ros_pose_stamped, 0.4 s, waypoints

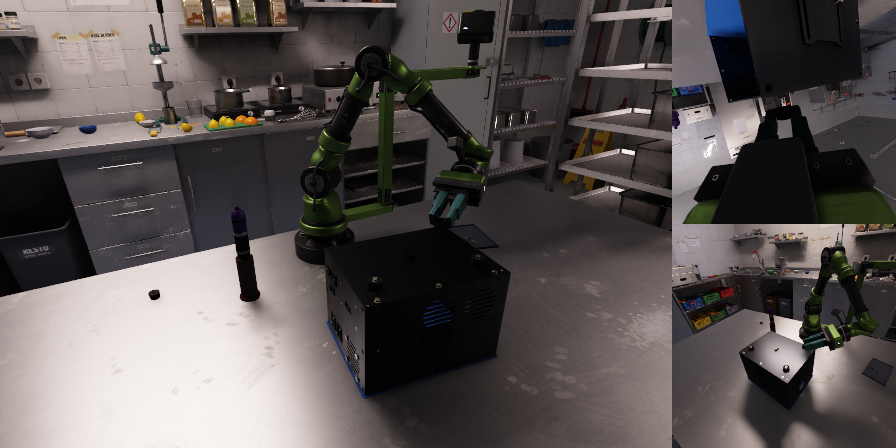R 355 105 215, 47 -81 -35, 87 50 2, 23. Camera 886 -369 524, -83 38 -42, 43 90 -3
pose: {position: {x: 0.3546, y: 0.1046, z: 0.2152}, orientation: {x: 0.417, y: 0.707, z: -0.279, w: 0.498}}
gripper: {position: 0.0232}

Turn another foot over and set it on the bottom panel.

pose: {position: {x: 0.3556, y: 0.1031, z: 0.2130}, orientation: {x: 0.411, y: 0.710, z: -0.287, w: 0.495}}
gripper: {position: 0.0003}
